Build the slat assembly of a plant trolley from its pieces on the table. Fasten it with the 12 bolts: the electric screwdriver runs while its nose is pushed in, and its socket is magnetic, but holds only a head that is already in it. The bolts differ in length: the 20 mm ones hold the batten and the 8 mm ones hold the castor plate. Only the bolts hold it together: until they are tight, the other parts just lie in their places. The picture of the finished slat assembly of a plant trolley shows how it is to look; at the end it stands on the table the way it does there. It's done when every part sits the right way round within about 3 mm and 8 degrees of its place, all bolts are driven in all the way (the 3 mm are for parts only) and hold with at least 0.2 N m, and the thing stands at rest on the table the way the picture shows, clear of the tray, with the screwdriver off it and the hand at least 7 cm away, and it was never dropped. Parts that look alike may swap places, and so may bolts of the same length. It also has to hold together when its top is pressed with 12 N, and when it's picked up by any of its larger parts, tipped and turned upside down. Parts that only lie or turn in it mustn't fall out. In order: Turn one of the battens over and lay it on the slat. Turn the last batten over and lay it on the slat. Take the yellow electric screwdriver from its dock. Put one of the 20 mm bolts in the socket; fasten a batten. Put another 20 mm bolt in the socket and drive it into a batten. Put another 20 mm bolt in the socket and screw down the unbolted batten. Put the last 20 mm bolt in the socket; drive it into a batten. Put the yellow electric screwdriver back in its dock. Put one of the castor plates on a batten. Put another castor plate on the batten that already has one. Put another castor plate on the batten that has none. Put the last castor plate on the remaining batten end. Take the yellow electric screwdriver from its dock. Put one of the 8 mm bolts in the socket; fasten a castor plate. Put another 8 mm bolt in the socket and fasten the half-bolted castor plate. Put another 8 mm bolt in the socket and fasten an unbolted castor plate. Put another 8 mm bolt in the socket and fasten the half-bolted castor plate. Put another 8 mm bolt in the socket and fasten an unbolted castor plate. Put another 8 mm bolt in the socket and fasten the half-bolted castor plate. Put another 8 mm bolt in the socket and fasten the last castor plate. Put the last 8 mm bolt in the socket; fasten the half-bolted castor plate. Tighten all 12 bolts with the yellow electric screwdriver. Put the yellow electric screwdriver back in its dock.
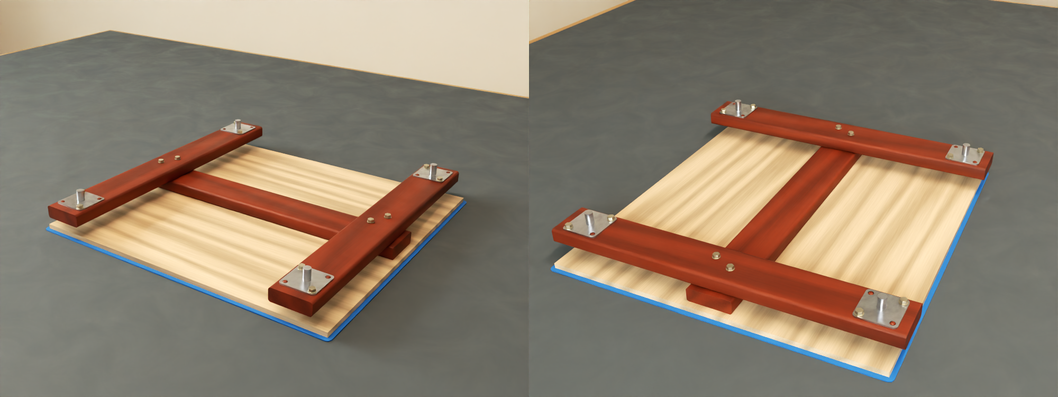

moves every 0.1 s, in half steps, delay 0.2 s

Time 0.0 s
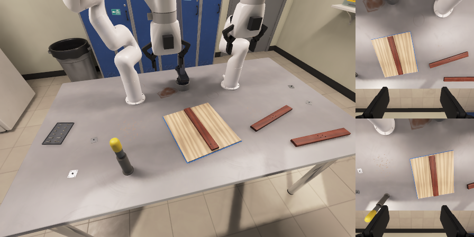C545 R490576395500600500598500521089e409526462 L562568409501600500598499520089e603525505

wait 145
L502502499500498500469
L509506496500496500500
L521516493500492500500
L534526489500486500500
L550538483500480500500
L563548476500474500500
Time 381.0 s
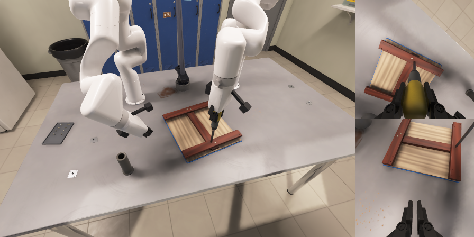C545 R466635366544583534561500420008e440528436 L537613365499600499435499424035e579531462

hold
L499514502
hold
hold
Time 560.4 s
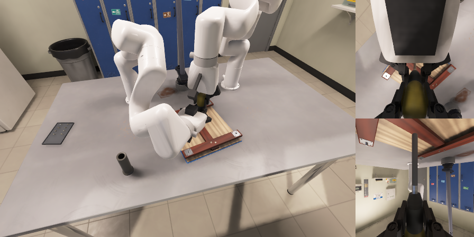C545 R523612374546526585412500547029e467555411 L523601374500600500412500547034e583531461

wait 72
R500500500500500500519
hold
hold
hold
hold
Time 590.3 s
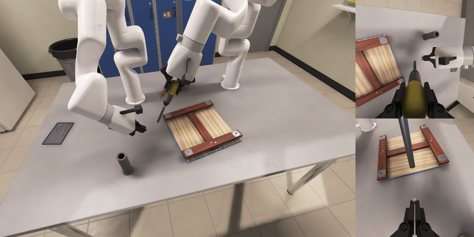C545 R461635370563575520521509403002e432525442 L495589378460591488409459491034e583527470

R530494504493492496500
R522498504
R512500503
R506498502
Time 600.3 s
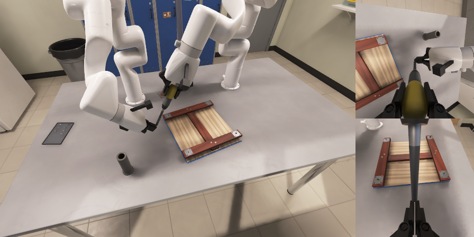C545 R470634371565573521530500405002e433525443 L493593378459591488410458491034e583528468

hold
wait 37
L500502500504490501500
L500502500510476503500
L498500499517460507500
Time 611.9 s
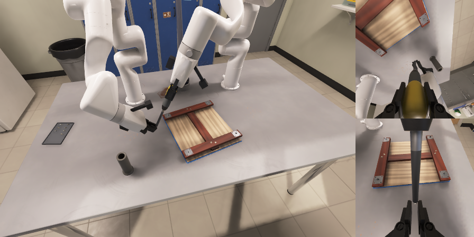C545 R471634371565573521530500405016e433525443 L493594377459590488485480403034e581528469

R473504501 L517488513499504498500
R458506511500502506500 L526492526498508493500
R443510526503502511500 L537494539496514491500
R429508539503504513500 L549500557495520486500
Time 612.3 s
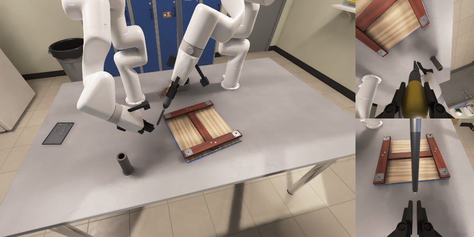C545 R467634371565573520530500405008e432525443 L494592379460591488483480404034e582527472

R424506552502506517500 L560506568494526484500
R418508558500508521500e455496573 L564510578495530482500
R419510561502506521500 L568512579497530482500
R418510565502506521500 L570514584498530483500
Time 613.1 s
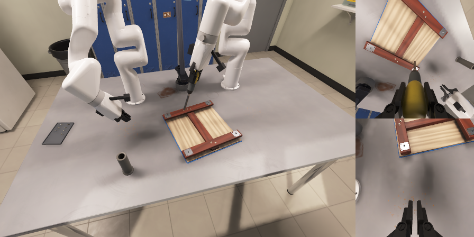C545 R434638392547587517520509402008e419524469 L519595408478597493444481419034e588524503

R397514528502508523500 L568516585500532484500
R393514520500508523500 L565518582502530484500
R396512515500508523500 L558518570504528485500
R395512511498508522500 L547520556504524487500
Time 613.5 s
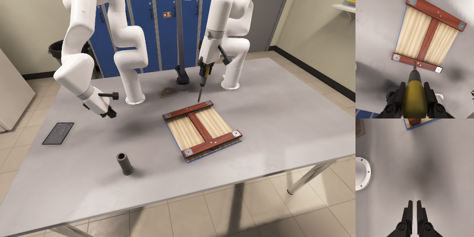C545 R413641401533593514512511401008e420526477 L534599427489599496425489435034e592529523

R394510510498508522500 L536524543505518491500
R395508504498508522500 L522526527504510495500
R392508499497510524500 L512528516501504496500
R392508499497510524500 L503522505501502498500
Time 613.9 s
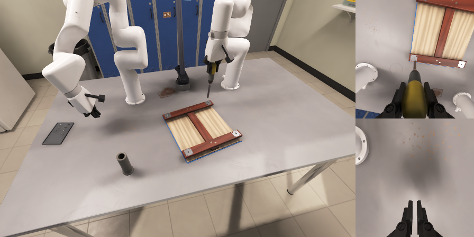C545 R391643404520597512504511401008e422525474 L545604440498600500414498449034e597534533

R393506497496510522500 L500514500
R390506495496510522500 L501506498
R389506490496510522500 L500502500
R391508489494508521500 L500500500
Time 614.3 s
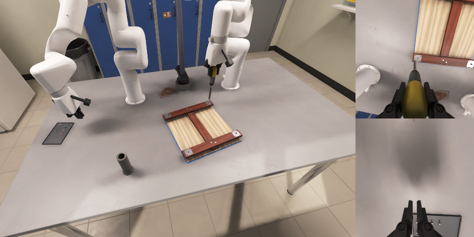C545 R368645404505600509495509401008e421524464 L546609442500600501413500451034e598535534

R393510489494508521500
R413514493495508517500
R427518492496506515500
R454520496497504512500
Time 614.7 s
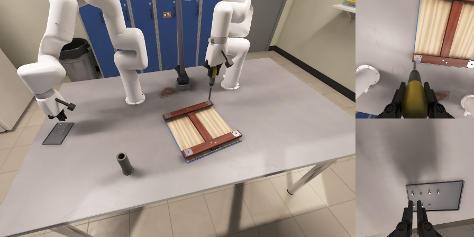C545 R345647402491599505487504401008e419525447 L546609442499600500413500451034e598535534

R470518496498502508500
R486514498
R497512497
hold
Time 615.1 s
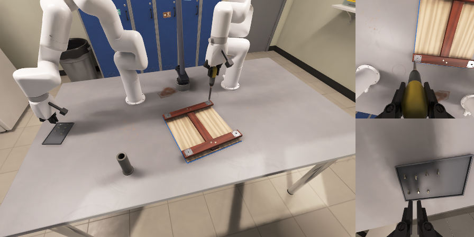C545 R334651402484599504483501401008e417528436 L546609442499600501413500451034e598535534

hold
R500500500
hold
hold
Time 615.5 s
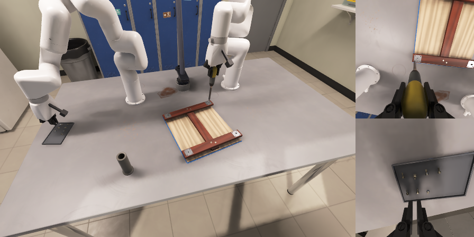C545 R334652401483598504484501401008e416529434 L546609442499600501413500451034e598535534

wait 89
R504502499
R511506499
R522512496 L500500500
R529516491 L500502500
R531518492 L502504501
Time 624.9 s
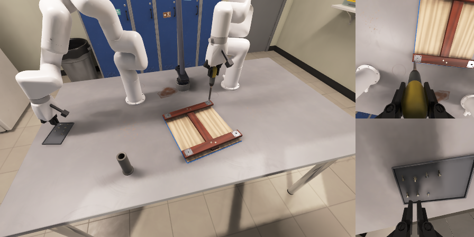C545 R335653401483598504483501401008e416529434 L546609442499600501413500451034e598535534

R528518495 L502504501
R519514499 L500504500
R511510499
R501508502
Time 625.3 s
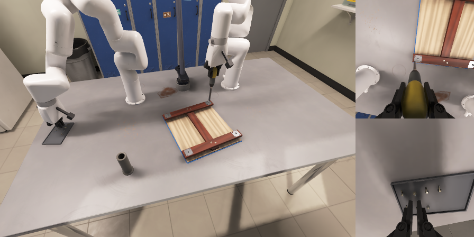C545 R342657400483599504484501401008e417529434 L547610442500600501413500451034e598535534

R502510501
hold
R500504500
R498502501500500500492
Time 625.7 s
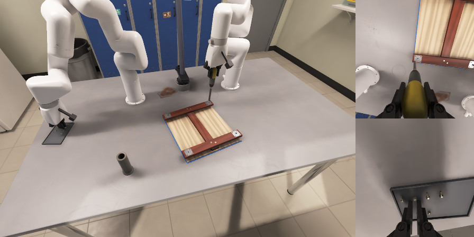C545 R342659400483599504484501401008e417529433 L546611442500600501413500451034e598535534

L500500500
hold
R500496500
hold
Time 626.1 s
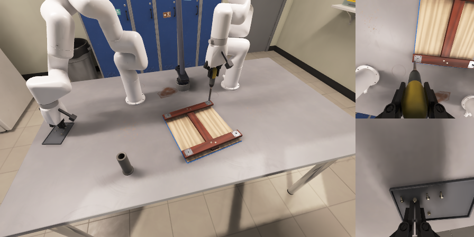C545 R342659400483599504484501401003e417529432 L546611442499600501413500451034e598535534

R500502500
hold
hold
hold
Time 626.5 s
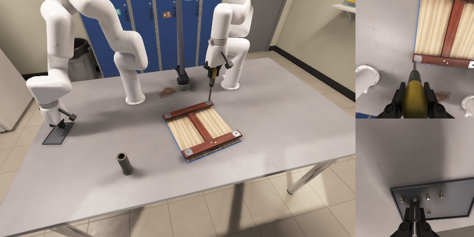C545 R342659400483599504484501401002e417529432 L546611442499600501413500451034e598535534

hold
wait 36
R500498500
R500494500 L500500500
R498484499 L500502500
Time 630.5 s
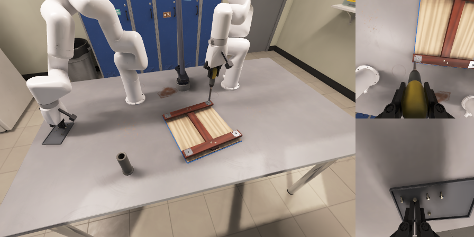C545 R342659400483599504484501401002e417529432 L546611442499600501413500451034e598535534

R501476498 L498502501
R510466492501500498500
R523464492501498496500 L498500501
R541464486502496492500
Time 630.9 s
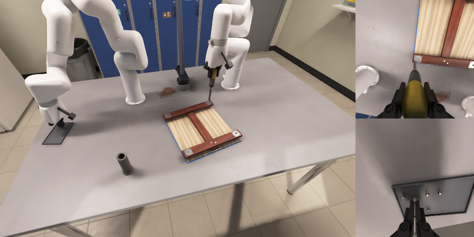C545 R342656400483598503484501401002e418528435 L546611442499600501413500451034e597535534

R559470483506494487500 L498500499
R574474471504492485500 L501500498
R588482468505492481500 L503500497
R597486464505490481500
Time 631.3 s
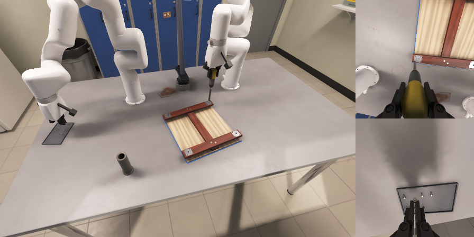C545 R351649397488599504487503401002e420525446 L546611442500600500413500451034e597535534

R599488465505490481500 L502500501
R603490464504490478500 L501500502
R599490465504490478500
R602486462504490478500
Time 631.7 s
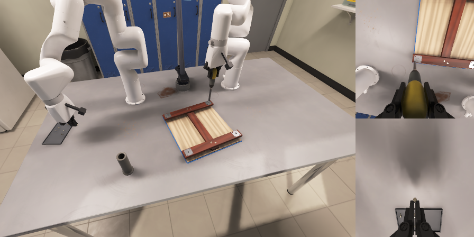C545 R371645390501600508494508400002e422524454 L546611442499600501413500451034e597534533

R600486461504490478500 L500502500
R597488462502490478500 L500506500
R597490462502490478500 L499512502
R597488462501492480500 L501514502
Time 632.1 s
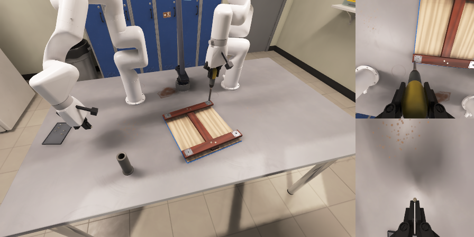C545 R392643382515598511503511401002e423524453 L546611442499600501413500451034e598535534

R602486462500490477500 L501512502
R600488461500490477500
R602492462500492477500 L502512501
R599490463500492479500
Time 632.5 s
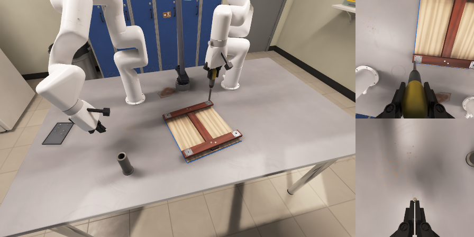C545 R413640374529595514512511401002e425524449 L546612442500600501413500451034e597535534

R601488464500492479500
R604488462500490479500
R599490463498492479500
R599488463498492479500
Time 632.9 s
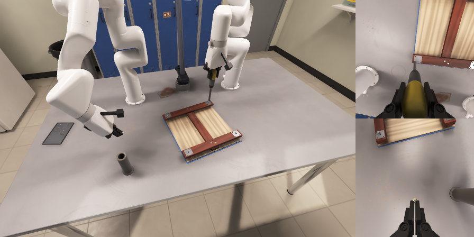C545 R435638366543589516520508402002e429525443 L546613442500600501413500451034e597534533

R594490466498494479500e530512467 L502512501
R589490471497494481500
R572492480498496485500
R559492489499498489500
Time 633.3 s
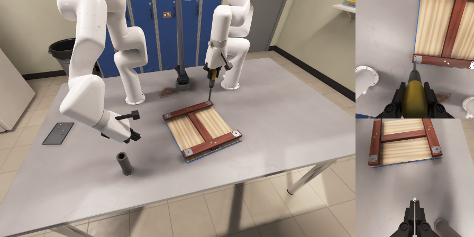C545 R457635358555582519527504404002e435527435 L546613442500600501413500451034e597534533

R546498498
R529498500499500498500
R518498503 L501510502
R510498503
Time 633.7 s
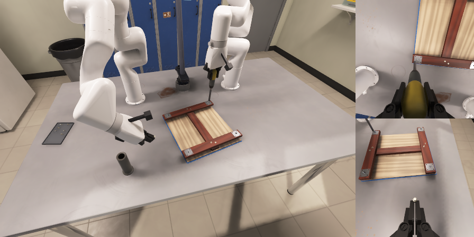C545 R470634356560577520530501405002e438528433 L546613442500600501413500451034e597534533

R504500501
R500500500
hold
hold
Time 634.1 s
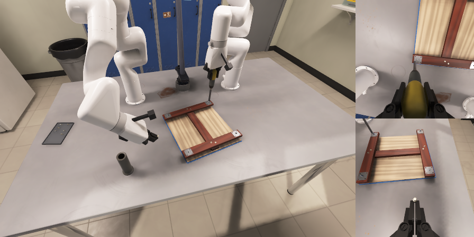C545 R473633356561577519530500405002e438528433 L546613442500600501413500451034e597534533

L502510501
hold
hold
hold
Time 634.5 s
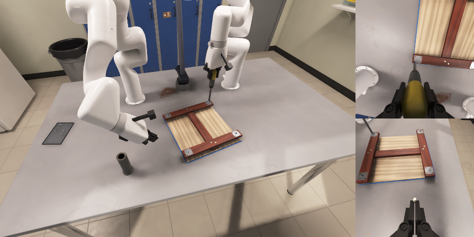C545 R473634356561577519530500405002e438528433 L546613442500600501413500451034e597534533

hold
hold
hold
hold
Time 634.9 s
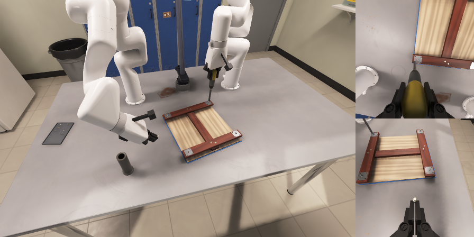C545 R473633356561577519530500405002e438528433 L546613442499600501413500451034e597534533

hold
hold
hold
hold
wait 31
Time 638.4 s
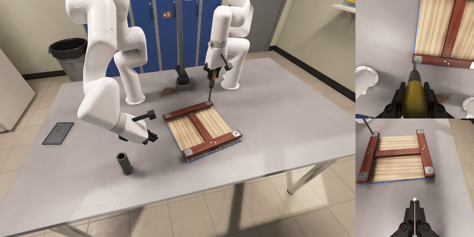C545 R473634356561577519530500405002e438528433 L546613442500600501413500451034e597534533

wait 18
L501508502
L501506502
L501502502
L500496500
L500486500
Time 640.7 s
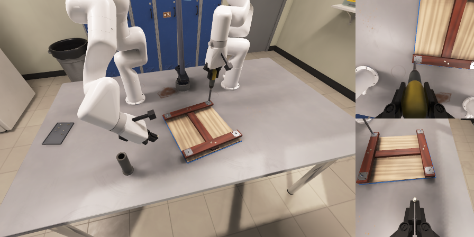C545 R473634356561577519530500405002e438528433 L546613442500600501413500451034e597534533

L500474500
L497458495
L493452488499502502500
L484454475499504504500
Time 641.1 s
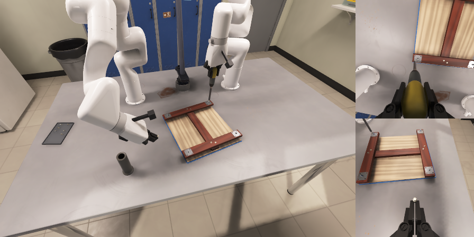C545 R473634356561577519530500405002e438528433 L546609442499600500413500451034e598535534

L472456459498506506500
L463462440497508510500
L456470426495510511500
L451474416494512513500
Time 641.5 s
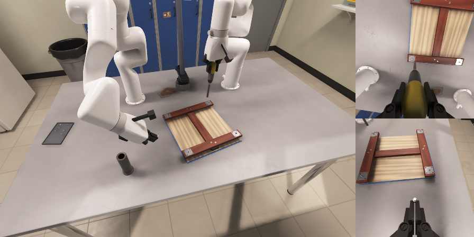C545 R473634356561577519530500405002e438528433 L542599435496600500411496455034e596532530

L446476410494512513500
L446478408492512514500
L446478410492514514500
L443478412492514514500
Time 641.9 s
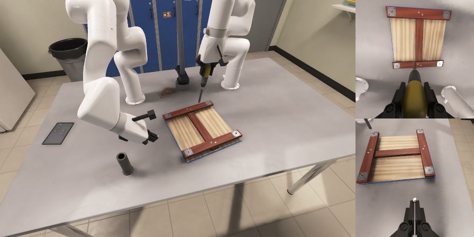C545 R473634356561577519530500405002e438528433 L531594416487599497408487463034e591525513

L445480414492512512500
L443482414492512514500
L443480412492512514500
L444480410490512514500
